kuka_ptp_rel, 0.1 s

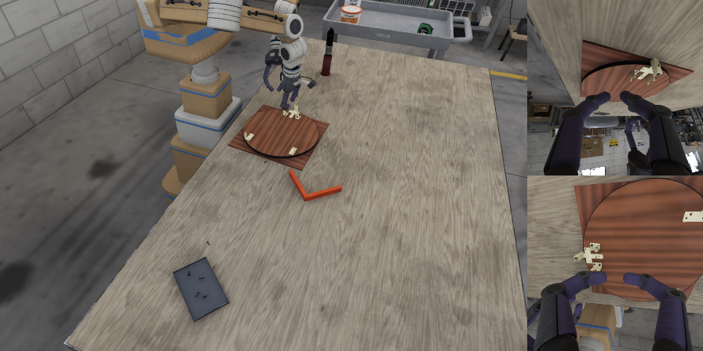R joints 104 18 -119 76 -60 25 -112, 466 -178 118, -4 19 -98, -13 -97 -18, 21, tips 0 -19 130, 0 19 130. L joints 88 13 -111 107 -27 -21 9, 366 -63 101, 22 -63 -74, 95 31 1, 13, tips 0 15 146, 0 -15 147. Torso joints 476. Base. Camera 762 -1204 824, -25 65 -71, 93 37 1

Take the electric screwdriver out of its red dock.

R: GRIP(21.3)
L: PTP_REL {A1 0.06, A2 0.11, A3 0.01, A4 0.19, A5 -0.04, A6 -0.05, A7 0.05}
L: GRIP(15.5)
L: SET_thumb({thumb_x 0.0, thumb_y 3.0, thumb_z 0.0})
L: SET_index({index_x 0.0, index_y -2.9, index_z 0.0})
